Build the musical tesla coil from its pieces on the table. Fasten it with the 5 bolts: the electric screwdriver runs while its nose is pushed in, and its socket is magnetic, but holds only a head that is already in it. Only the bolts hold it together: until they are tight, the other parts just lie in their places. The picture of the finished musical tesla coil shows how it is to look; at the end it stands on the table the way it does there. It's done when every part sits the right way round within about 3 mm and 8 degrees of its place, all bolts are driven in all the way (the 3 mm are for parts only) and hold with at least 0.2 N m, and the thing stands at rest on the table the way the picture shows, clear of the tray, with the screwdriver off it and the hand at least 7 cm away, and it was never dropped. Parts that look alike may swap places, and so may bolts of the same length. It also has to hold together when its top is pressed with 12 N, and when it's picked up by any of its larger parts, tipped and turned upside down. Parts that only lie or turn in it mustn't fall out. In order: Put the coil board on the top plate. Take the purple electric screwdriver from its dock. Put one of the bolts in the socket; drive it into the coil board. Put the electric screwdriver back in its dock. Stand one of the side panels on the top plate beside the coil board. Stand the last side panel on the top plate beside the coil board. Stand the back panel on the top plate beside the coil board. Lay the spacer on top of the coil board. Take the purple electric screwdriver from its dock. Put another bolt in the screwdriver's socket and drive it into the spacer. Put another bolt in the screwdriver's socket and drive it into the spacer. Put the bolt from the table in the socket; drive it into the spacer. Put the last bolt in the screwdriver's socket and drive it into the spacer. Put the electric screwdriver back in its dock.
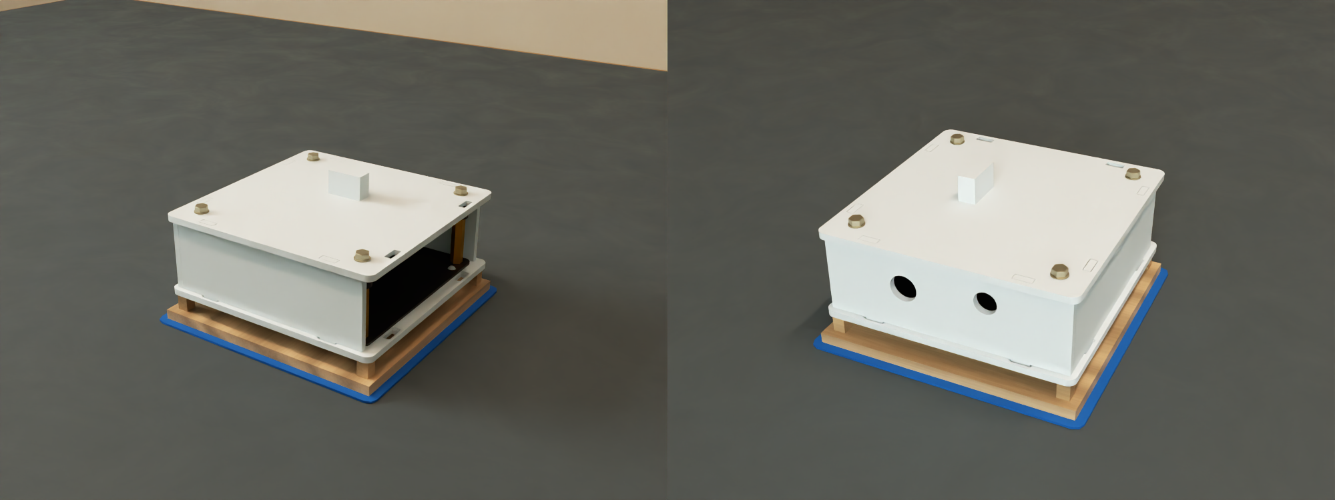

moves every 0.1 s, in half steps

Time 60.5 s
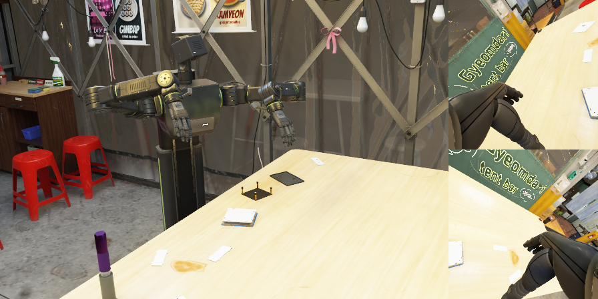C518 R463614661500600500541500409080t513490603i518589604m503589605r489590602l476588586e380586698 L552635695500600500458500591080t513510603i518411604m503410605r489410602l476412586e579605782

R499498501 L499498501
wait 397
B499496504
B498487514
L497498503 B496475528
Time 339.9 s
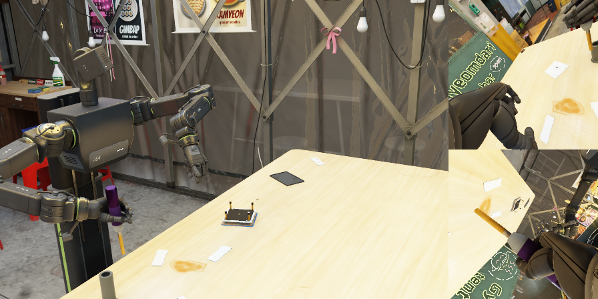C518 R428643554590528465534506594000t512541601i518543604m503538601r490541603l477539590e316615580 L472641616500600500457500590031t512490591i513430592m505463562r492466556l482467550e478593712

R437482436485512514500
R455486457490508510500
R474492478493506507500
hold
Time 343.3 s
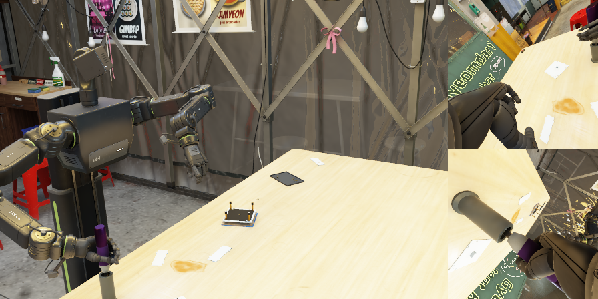C518 R420669544587526458540515591000t512541601i518543604m503538601r490541603l477539590e317621580 L472641616500600500457500590031t512490591i513430592m505463562r492466556l482467550e478593712

R498514504
hold
hold
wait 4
R498500504
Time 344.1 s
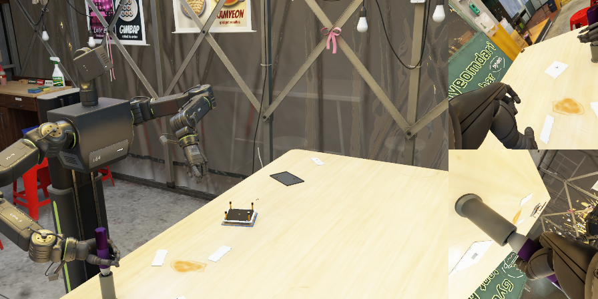C518 R420671544587526458540515591000t512541601i518543604m503538601r490541603l477539590e318622580 L472641616500600500457500590031t512490591i513430592m505463562r492466556l482467550e478593712

R498504504
R498506504
R497506503
R497506503
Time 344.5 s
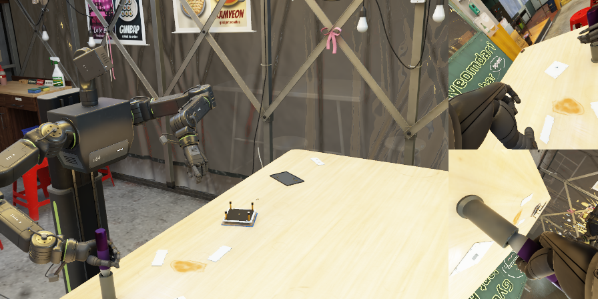C518 R419672545587526458540515591000t512541601i518543604m503538601r490541603l477539590e318622580 L472641616500600500457500590031t512490591i513430592m505463562r492466556l482467550e478593712

R498506504
R498506504
R498508504
R498496504
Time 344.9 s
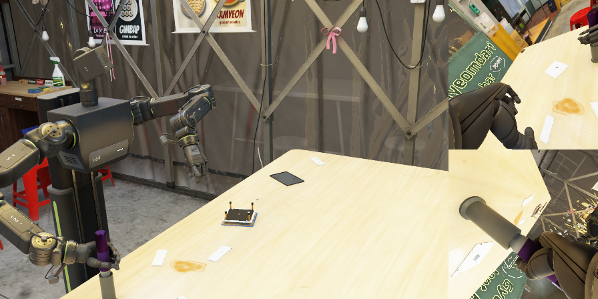C518 R419673544587526458540515591000t512541601i518543603m503538601r490541603l477539590e319623580 L472641616500600500457500590031t512490591i513430592m505463562r492466556l482467550e478592712

hold
hold
hold
hold
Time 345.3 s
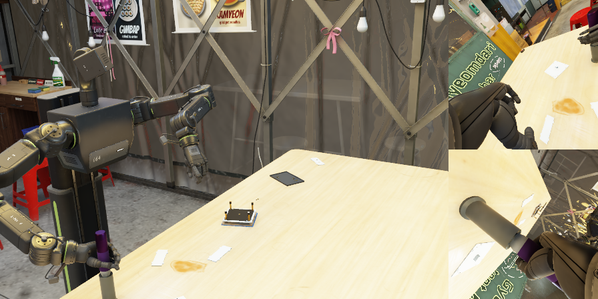C518 R419673544587526458540515591000t512541601i518543603m503538601r490541603l477539590e319623580 L472641616500600500457500590031t512490591i513430592m505463562r492466556l482467550e478593712

hold
R498496504500500500500t507521489i498480489
Rt503508497i499492497m500499500l500499500
Rt500499500i500500499m500501500l500501500
Ri500500499m500502500r500502500
Rt499499499i500500499m500503500r500503500l499502500
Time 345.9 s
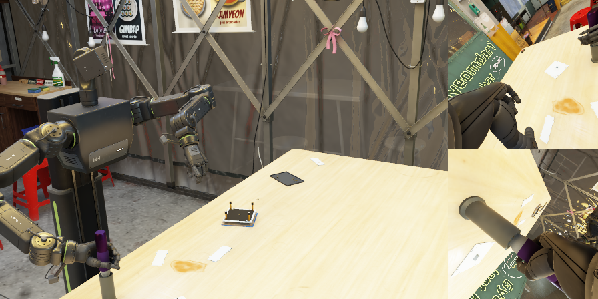C518 R419673544587526458540515591000t513539602i518546604m504538601r490541603l477540590e318623580 L472641616500600500457500590031t512490591i513430592m505463562r492466556l482467550e478592712

Rt499498500i500501500m500504501r500503500l500502500
Rt499494501i500504500m499508502r500506500l499505500
Rt499483502i500513500m499515503r500512500l500519501
Rt499473503i500518501m499517504r500516500l500523502
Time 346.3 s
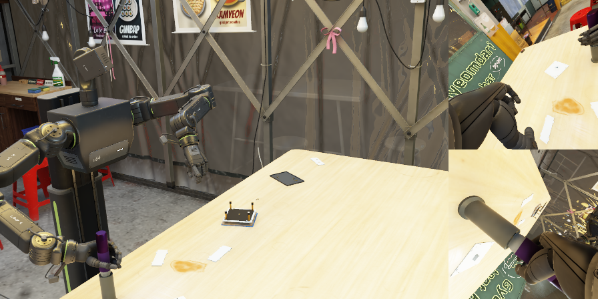C518 R419673545587526458540515591009t512529603i518554604m503549603r490551602l475551591e318623580 L472641616500600500457500590031t512490591i513430592m505463562r492466556l482467550e478593712

Rt500472502i499520501m500523503r500518500l501520502
Rt500478501i499519501m501523502r500518500l500517501
Rt500482500i499518500m501519501r500520500l500516498
Rt500487500i500514500m500517500r500516500l501514496
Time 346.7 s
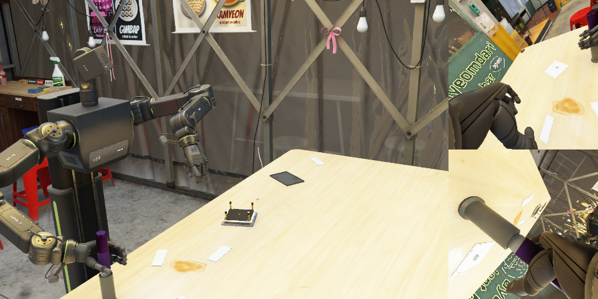C518 R419673544587526458540515591062t512502604i517578606m503574606r490574603l476576592e318623580 L472641616500600500457500590031t512490591i513430592m505463562r492466556l482467550e478593712

Ri500508500r500513499l501509496
hold
Rl499505498
hold
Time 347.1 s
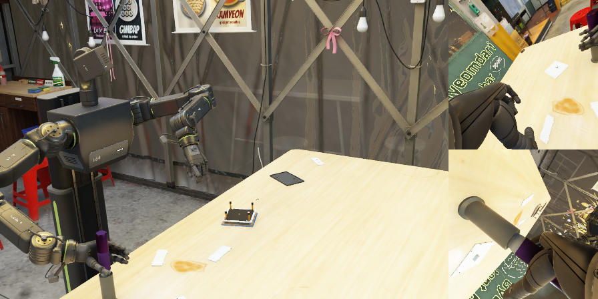C518 R419673545587526458540515591075t512496604i518583606m503583605r490584602l477581589e318623580 L472641616500600500457500590031t512490591i513430592m505463562r492466556l482467550e478593712

hold
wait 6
R496498504t500497500i500502500m500503500r500502500l500502499
R490498507
R477498513l500502499
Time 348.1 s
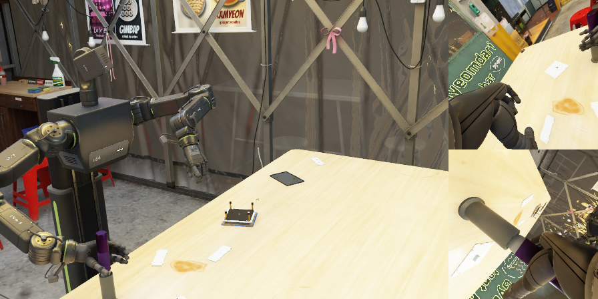C518 R419673545587526458540515591079t512493604i518585605m503585606r490585602l477584588e318623580 L472641616500600500457500590031t512490591i513430592m505463562r492466556l482467550e478593712

R461498520
R447498525
R437498532
R431496534
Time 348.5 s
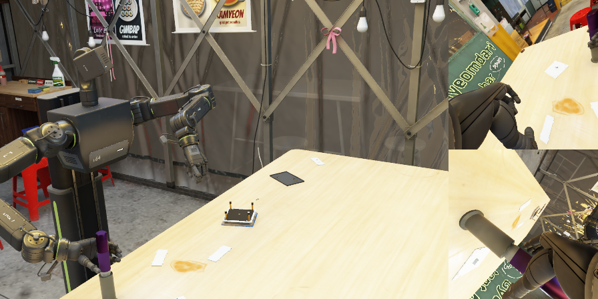C518 R412673548587526458540515590080t512493604i518585605m503585605r490586602l477585587e312619582 L472641616500600500457500590031t512490591i513430592m505463562r492466556l482467550e478593712

R429496536
R429496536
R431498534
R440498529
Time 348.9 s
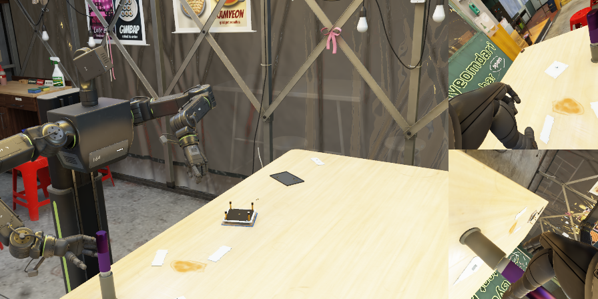C518 R401673553587526457540515590080t512493604i518585605m503585605r490586602l477585587e306611585 L472641616500600500457500590031t512490591i513430592m505463562r492466556l482467550e478593712

R454498521
R470500515
hold
hold
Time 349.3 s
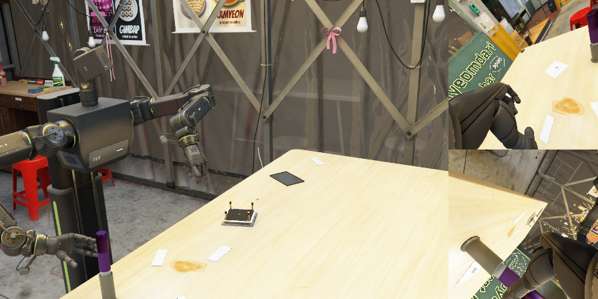C518 R395673556587526458540515591080t512493604i518585605m503585605r490586602l477585587e303607587 L472641616500600500457500590031t512490591i513430592m505463562r492466556l482467550e478593712

hold
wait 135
R500490503
R499478501
R497456503
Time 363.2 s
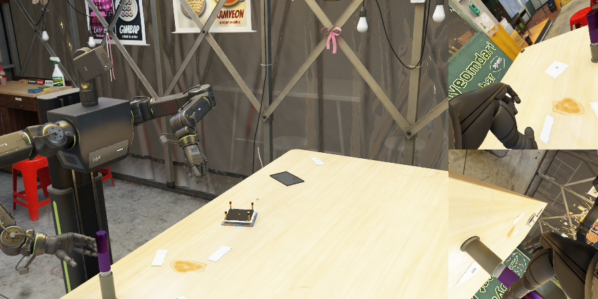C518 R394672556587526458540515591080t512493604i518585605m503585605r490586602l477585587e303607587 L472641616500600500457500590031t512490591i513430592m505463562r492466556l482467550e478593712

R497428503
R500402503
R500384503
R501374504
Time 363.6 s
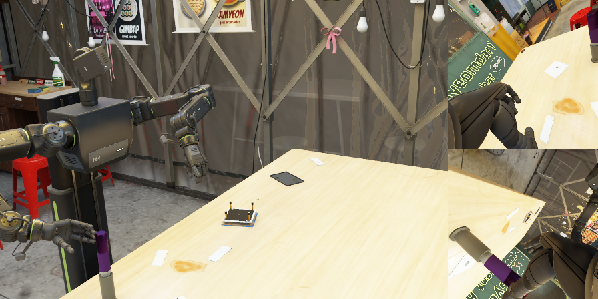C518 R394659556587526458540515591080t512493604i518585605m503585605r490586602l477585587e299600591 L472641616500600500457500590031t512490591i513430592m505463562r492466556l482467550e478593712

R500370506
R500372506
R500378506
R501394504
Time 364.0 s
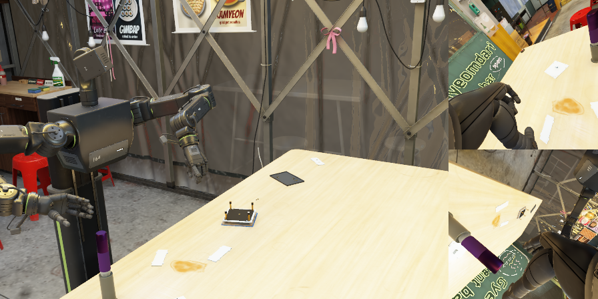C518 R394641556587526457540515590080t512493604i518585605m503585605r490586602l477585587e296590596 L472641616500600500457500590031t512490591i513430592m505463562r492466556l482467550e478593712

R501416504
R500444503
R500468503
hold
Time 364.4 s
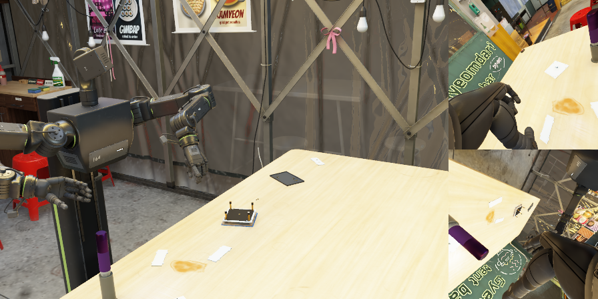C518 R395628556587526458540515591080t512493604i518585605m503585605r490586602l477585587e295586599 L472641616500600500457500590031t512490591i513430592m505463562r492466556l482467550e478593712

hold
hold
hold
hold
B503502500
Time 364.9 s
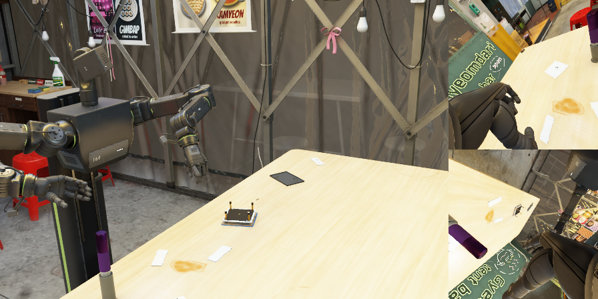C518 R395627556587526458540515591080t512493604i518585605m503585605r490586602l477585587e295585599 L472641616501600500457500590031t512490591i513430592m505463562r492466556l482467550e478593712

B510509500
B520519500
B530528500
B538534501
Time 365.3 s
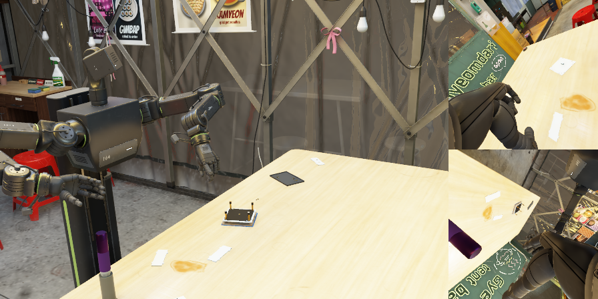C518 R407627558587526458539515591080t512493604i518585605m503585605r490586602l477585587e306585600 L485641618501600500457501590031t512490591i513430592m505463562r492466556l482467550e489593714

B543539501
B544541501
B543540501
B539535501
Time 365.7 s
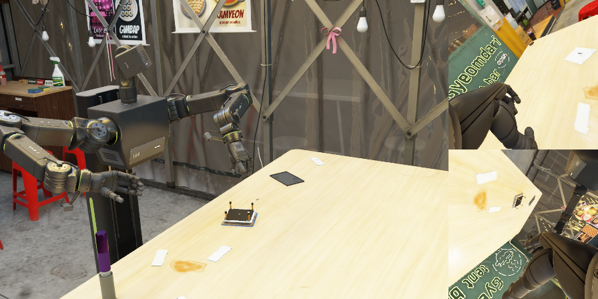C518 R434628562587526458539515591080t512493604i518585605m503585605r490586602l477585587e331585603 L511641622500600500457500590031t512490591i513430592m505463562r492466556l482467550e513593717

B533529500
B523521500
B513512500
hold
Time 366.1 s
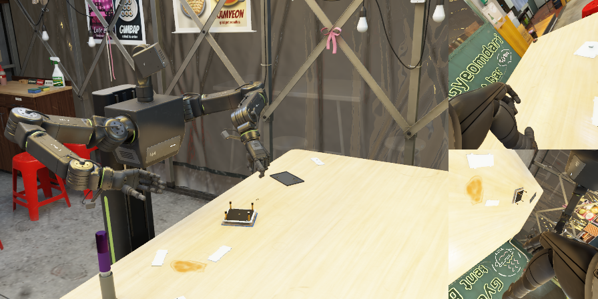C518 R446627563587526458539515591080t512493604i518585605m503585605r490586602l477585587e345585605 L523641624500600500457500590031t512490591i513430592m505463562r492466556l482467550e527592719

hold
hold
hold
hold
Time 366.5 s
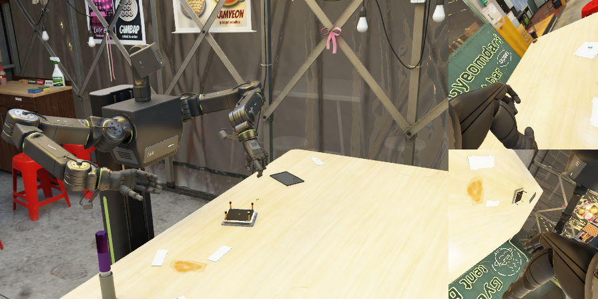C518 R444628563587526458539515591080t512493604i518585605m503585605r490586602l477585587e345585605 L522641623501600500457500590031t512490591i513430592m505463562r492466556l482467550e527593719

hold
hold
hold
hold
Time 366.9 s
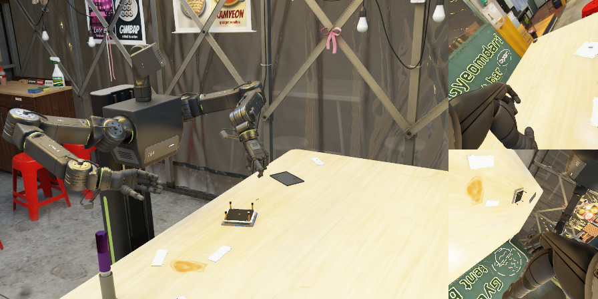C518 R445627563587526458539515591080t512493604i518585605m503585605r490586602l477585587e345585605 L522641623501600500457500590031t512490591i513430592m505463562r492466556l482467550e528593719

hold
hold
R500498503
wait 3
Rt500499500i501502500m501501500r500491501l500497501
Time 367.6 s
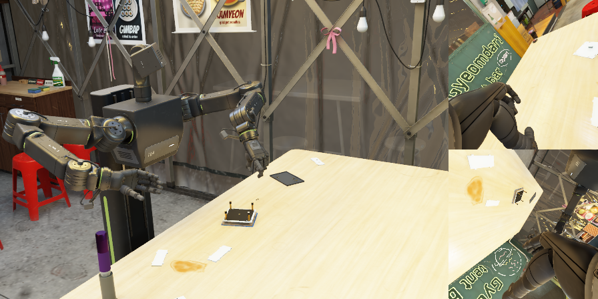C518 R445627563587526458539515591080t512493604i518585605m503585605r490586602l477585587e345585605 L522641623500600500457500590031t512490591i513430592m505463562r492466556l482467550e528593719

Rt500498499i502503499m502502500r500467493l502477505
Rt501497499i502503499m502504500r501450470l505454493
Ri502504499r502459456l506452470
Ri501503499r502481462l504470461
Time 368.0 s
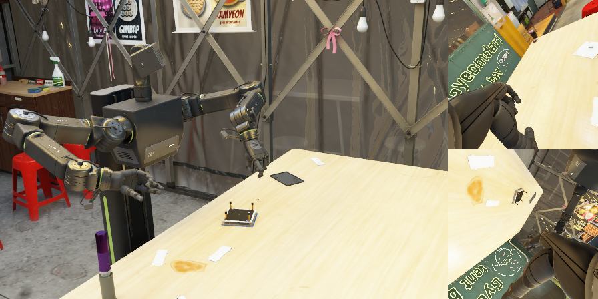C518 R445628563587526458539515591080t513490603i520587605m505589606r491537576l481540582e345585605 L522641623500600500457500590031t512490591i513430592m505463562r492466556l482467550e528593719

Rt500499500r501497483l501492470
Rl500500488
Rr500500498l500501496
Rl500501498
Rl500501498
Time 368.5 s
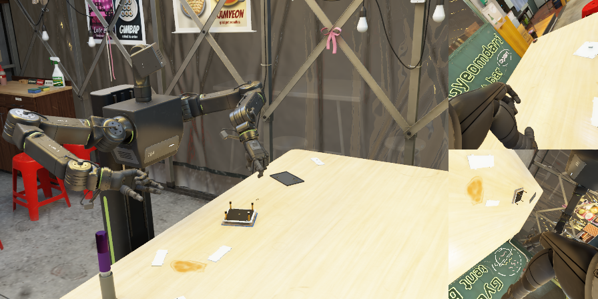C518 R445628563587526458539515591080t513489603i520589604m505589606r492534557l482533551e345585605 L522641623500600500457500590031t512490591i513430592m505463562r492466556l482467550e528593719

Rr500500499
Rr500500499
hold
R498496504t500503501i500497501m500497500
R500488506496496498500t500509501i500492501m500491500 L499500501t500497500i500504499m500500499r500500499l501500499
R500476508490492495500t500512501i500487501m500489500 L497504503500498500500t501492499i501509498m500500497r500500497l501500498
R504460513482484489500t500511500i500488500m500489500 L494508500499496501500t501487498i502513497
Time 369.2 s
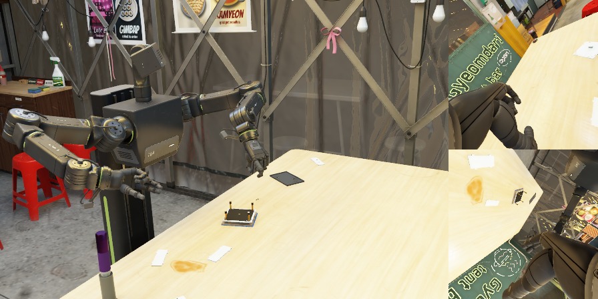C518 R445626563588525459538516591071t513497605i520581606m505582606r492534556l482533550e345585605 L522641623500600500457500590026t513488591i513434591m505463561r492466555l482467549e527593719

R508450520474478486500t500511500i500490500m500489500 L492512500t500502500i499498501m500500501r500500501l500500501
R513452526471472483500t500512500i500489500m500488500 L489518497497494503500
R517464533467470482500t500514500i500489500m500488500 L486524497497492503500i499492502
R521478538467468482500t500512500i500489500m500488500 L482528495497490503500
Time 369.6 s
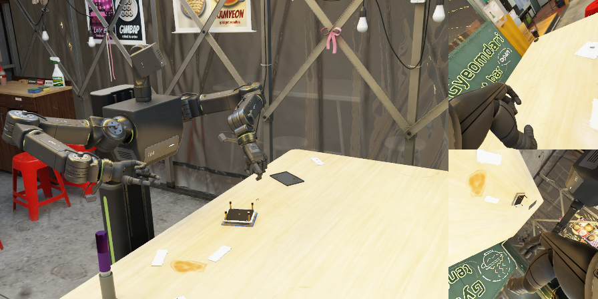C518 R447619567594512468527527592044t513511605i520567606m505568606r492534556l482533550e344587605 L521644622499600499454501589027t513488591i513433592m505463562r492466555l482467550e527594718

R524490543467466482500t500511500i500492500m500489500 L479532495496490504500
R527500546468466481500t500503500i500494500m500494500 L476536492496488504500
R527506549468466481500t500503500i500496500m500496500 L473540492496488504500
R528510550468466481500t500500499 L473540492497488506500
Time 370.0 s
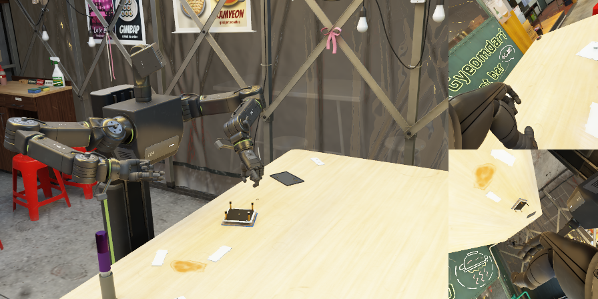C518 R450618573599500483516540590026t513519605i520559606m505558606r492534556l482533550e346591602 L518649621498600497449501586029t513489591i513432592m505463562r492466556l482467550e527597715

R527512552468464481500t500509498i499495499m500494498r500500499l500500499 L472540493497488506500
R526514555468464481500t501519495i499490497m500490496r500500497l500500498 L473540492494486505500
R528518556468464481500t502521494i499489497m500490496l501500498 L473542492494486505500e492522477
R526522557470464479500t500495502i501503501m500504502r500500501l500500501 L475542491494486505500
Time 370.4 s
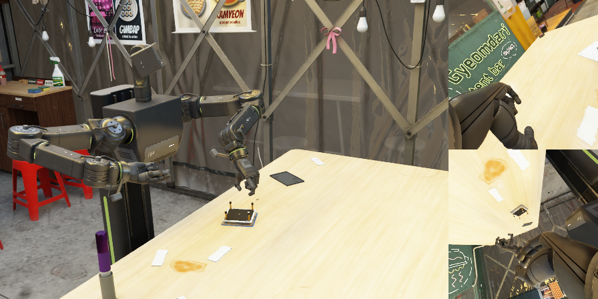C518 R455620582599487506502556583001t514535601i519549603m505549602r492534553l482533548e348597598 L513656619495600494442502582029t513489591i513432592m505463562r492466556l482467550e526601712

R525524556471464481500t499487504r500500502 L473542489496486504500
R521524554471464481500m500508503 L473542489496486504500
R519526553471464481500 L471544489496486504500
R518528552471462481500 L472542491496486504500
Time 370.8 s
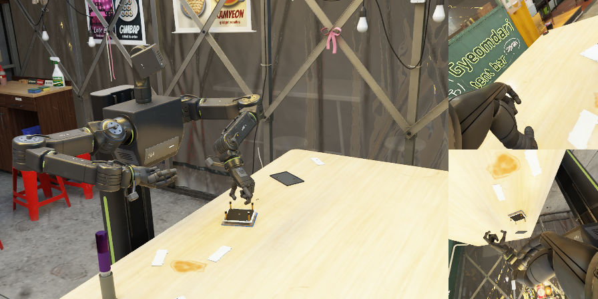C518 R459624591594479528494569572021t513523605i520556606m505556606r492534555l482533550e352603594 L509663617493599492436502577029t513489591i513432592m505463562r492466556l482467550e525605709

R515530551471462481500 L473542492494486505500
R512532551471462481500 L473540492494488505500
R510534551472462479500 L473542492496486507500
R505536550472462479500 L472540491497486506500e485528475
